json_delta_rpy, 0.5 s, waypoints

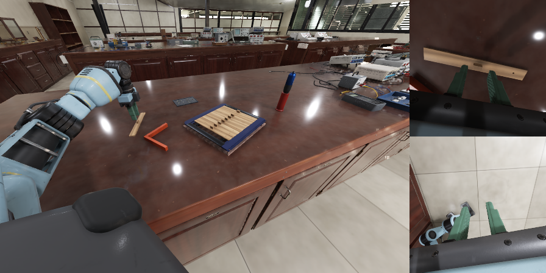R 300 -440 15, -1 0 -100, -34 -94 0, 31. L 491 694 48, 1 -1 -100, 71 71 0, 36. Base. Head 38 39. Camera 232 53 390, 62 48 -62, 62 -79 0

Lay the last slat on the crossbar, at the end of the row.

{"right": {"position": {"x": 0.0, "y": 0.1, "z": 0.0}}, "left": {"position": {"x": 0.6, "y": -1.1, "z": -29.9}, "rotation": {"roll": 0.7, "pitch": 0.5, "yaw": 0.0}}, "head": {"pan": -0.1, "tilt": 0.0}}
